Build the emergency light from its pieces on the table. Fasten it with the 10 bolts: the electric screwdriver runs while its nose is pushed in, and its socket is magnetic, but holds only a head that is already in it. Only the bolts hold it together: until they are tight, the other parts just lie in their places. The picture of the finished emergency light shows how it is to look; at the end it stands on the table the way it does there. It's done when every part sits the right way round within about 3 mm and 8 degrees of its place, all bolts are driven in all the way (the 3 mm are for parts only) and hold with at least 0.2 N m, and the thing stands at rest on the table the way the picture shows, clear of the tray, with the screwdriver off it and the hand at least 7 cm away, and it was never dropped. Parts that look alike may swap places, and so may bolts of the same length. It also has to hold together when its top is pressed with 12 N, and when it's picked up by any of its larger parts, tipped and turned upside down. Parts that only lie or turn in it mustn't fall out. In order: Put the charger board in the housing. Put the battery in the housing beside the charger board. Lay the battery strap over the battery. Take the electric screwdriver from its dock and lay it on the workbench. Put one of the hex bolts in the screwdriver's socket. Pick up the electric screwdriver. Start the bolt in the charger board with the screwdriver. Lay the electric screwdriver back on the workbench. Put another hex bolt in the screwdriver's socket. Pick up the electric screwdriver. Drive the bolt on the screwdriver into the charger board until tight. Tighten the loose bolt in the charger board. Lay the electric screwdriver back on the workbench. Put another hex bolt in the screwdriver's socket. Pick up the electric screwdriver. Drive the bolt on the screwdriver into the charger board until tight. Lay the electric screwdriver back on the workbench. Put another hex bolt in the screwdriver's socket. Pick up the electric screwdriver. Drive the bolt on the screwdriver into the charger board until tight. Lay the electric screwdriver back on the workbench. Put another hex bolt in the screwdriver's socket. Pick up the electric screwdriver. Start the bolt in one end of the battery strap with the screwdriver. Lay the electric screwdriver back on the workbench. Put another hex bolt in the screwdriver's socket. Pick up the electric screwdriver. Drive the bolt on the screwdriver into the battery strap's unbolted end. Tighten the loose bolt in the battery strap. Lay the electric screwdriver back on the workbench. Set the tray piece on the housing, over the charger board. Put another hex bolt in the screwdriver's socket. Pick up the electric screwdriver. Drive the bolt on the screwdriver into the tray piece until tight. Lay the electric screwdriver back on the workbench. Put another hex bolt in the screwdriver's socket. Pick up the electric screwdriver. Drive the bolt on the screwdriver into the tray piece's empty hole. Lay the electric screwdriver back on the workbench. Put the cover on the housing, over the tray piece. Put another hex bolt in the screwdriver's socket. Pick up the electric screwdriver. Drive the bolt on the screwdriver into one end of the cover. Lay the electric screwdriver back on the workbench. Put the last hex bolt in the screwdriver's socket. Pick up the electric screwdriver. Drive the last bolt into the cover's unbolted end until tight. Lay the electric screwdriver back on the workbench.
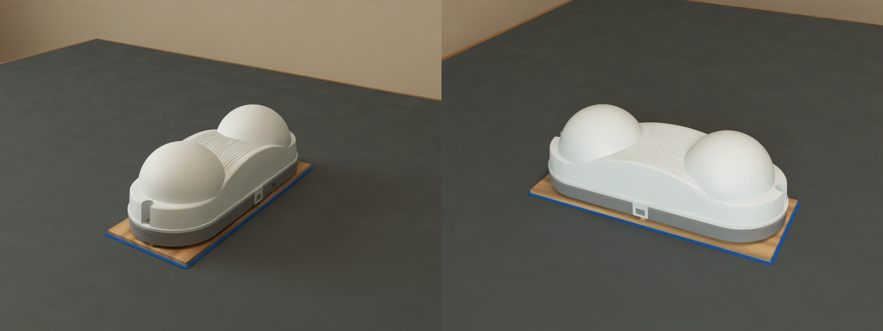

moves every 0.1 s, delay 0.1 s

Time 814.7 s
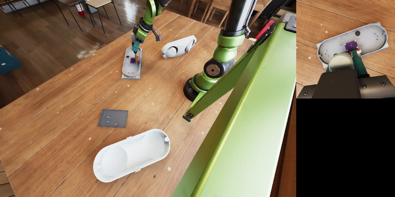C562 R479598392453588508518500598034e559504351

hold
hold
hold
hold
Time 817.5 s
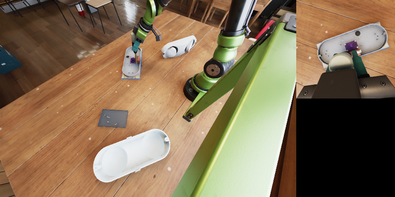C562 R479598392453588508518500598034e559504351

hold
hold
hold
hold
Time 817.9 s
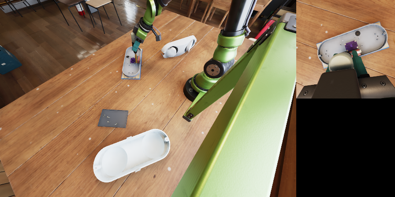C562 R479598392453588508518500598034e559504351

hold
hold
hold
hold
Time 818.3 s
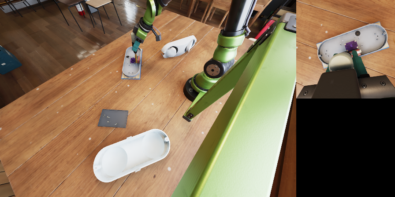C562 R479598392453588508518500598034e559504351

hold
hold
hold
hold
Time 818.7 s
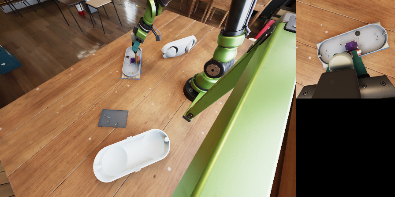C562 R479598392453588508518500598034e559504351

hold
hold
hold
hold
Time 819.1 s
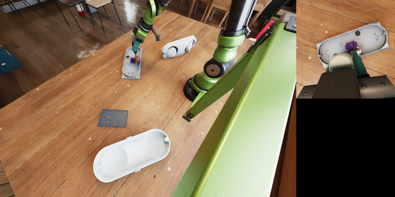C562 R479598392453588508518500598034e559504351

hold
hold
hold
hold
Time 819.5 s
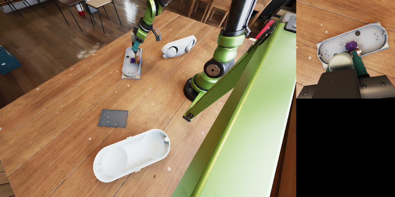C562 R479598392453588508518500598034e559504351

hold
hold
hold
hold
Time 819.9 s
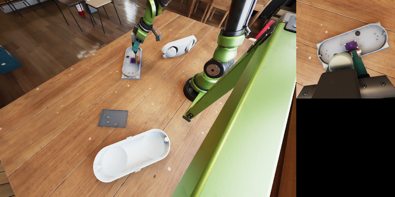C562 R479598392453588508518500598034e559504351

hold
hold
hold
hold
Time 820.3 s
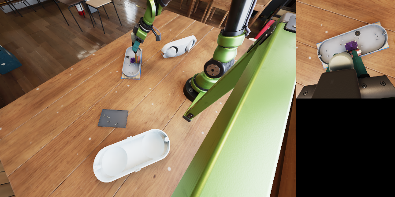C562 R479598392453588508518500598034e559504351

hold
hold
hold
hold
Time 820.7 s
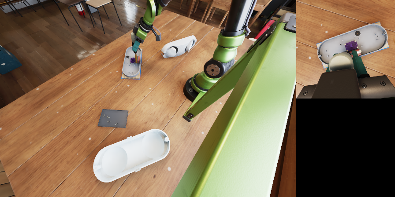C562 R479598392453588508518500598034e559504351

hold
hold
hold
hold
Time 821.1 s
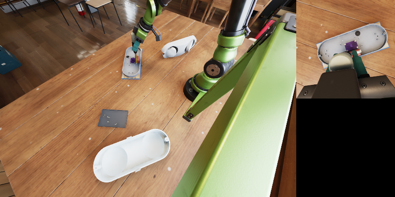C562 R479598392453588508518500598034e559504351

hold
hold
hold
hold
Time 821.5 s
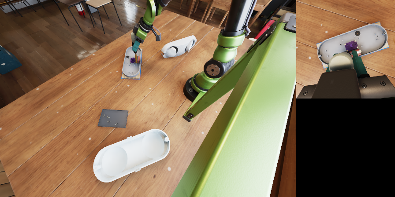C562 R479598392453588508518500598034e559504351

hold
hold
hold
R501502500
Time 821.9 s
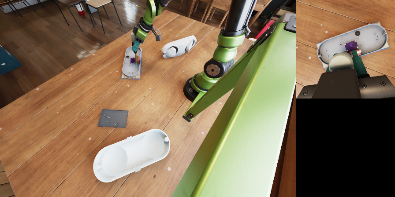C562 R479598392453588508518500598034e559504351

R501501499
R500500500
R500499500
R500497500
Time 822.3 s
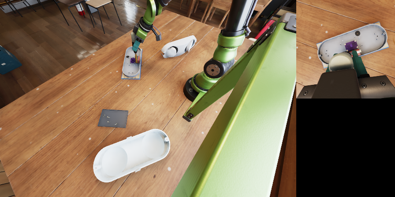C562 R479597392453588508518500598034e560504350

R500495500
R500491500
R501490500
R500492500
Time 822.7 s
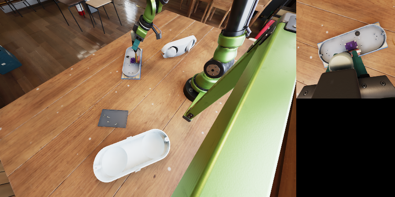C562 R479595392454588508518500598034e560504350

R499494500
hold
hold
hold
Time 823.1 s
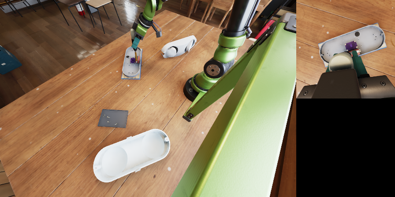C562 R479593392454588508518500598034e561503349

hold
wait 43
R499500500
R498500499
R497501498
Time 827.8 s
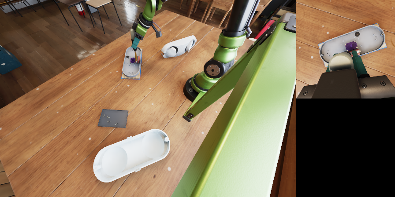C562 R479594392454588508518500598034e561503349

R497502498
R497503499
R497503499
R498502499
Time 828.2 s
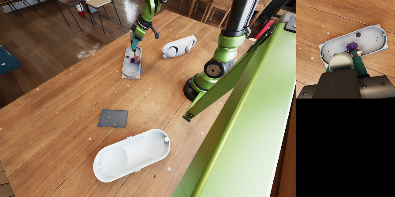C562 R478595391454588508518500598034e560504349

R498501500
hold
hold
hold
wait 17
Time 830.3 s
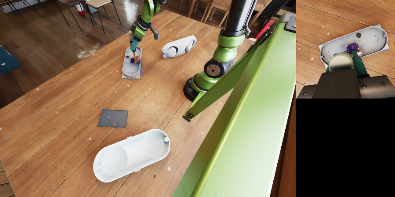C562 R477596391454588508518500598034e559504350

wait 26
R500500500
R501501500
R501502500
R500502500
R500502500
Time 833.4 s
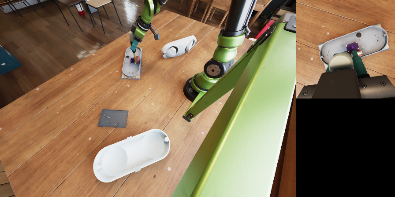C562 R477596391454588508518500598034e559504350

R501501500
hold
R502499500
R503499500
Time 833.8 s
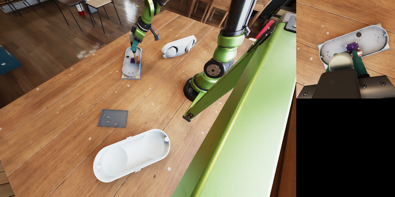C562 R477597391454588508518500598034e559504350

R503499500
hold
R501499500
hold
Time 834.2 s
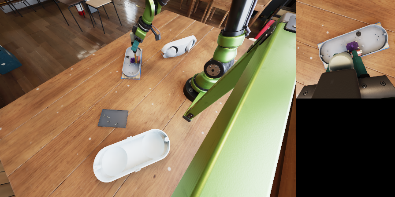C562 R478597391454588508518500598034e559504350

hold
hold
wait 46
R501499500
hold
